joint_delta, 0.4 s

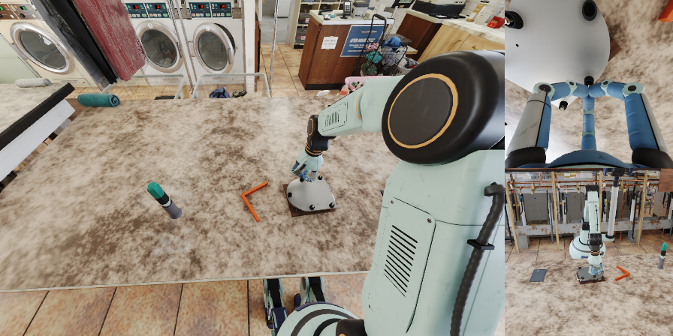R joints 3 20 105 0 44 -20, 454 -23 67, -1 0 -100, 95 30 -1, 0, tips 0 -8 132, 7 3 132, -7 4 132. Torso joints 155. Base. Camera 57 207 639, 62 -3 -78, -4 -100 0

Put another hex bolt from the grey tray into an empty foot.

R499507503500489501499t500502498i497499498m502498499 B500500500
